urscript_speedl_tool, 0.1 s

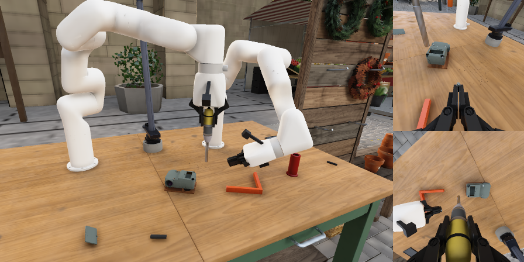R 45 200 694, 0 100 1, -99 0 15, 31. L 158 385 757, -88 44 17, 12 -12 98, 2. Camera 480, 1 33 94, 100 -3 0

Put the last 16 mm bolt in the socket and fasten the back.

speedl(in_tool([0.000, 0.000, 0.000, 0.00, 0.00, 0.00]), a=5) # right
rq_move(253) # right
speedl(in_tool([0.056, -0.190, 0.071, 0.07, 0.77, 0.36]), a=5) # left
rq_move(255) # left
